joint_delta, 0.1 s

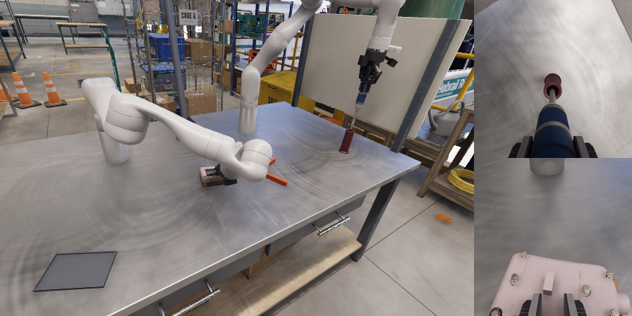R joints 4 85 -66 52 26 103 122, 418 -36 61, -79 10 -61, 12 99 0, 19. L joints -59 34 -43 66 23 88 141, 467 637 320, 0 0 -100, 87 -50 0, 33. Camera 1053 -381 554, -71 47 -52, 52 85 6

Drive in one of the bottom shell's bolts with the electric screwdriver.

R498504503506506489500499 L505499501478499521504487
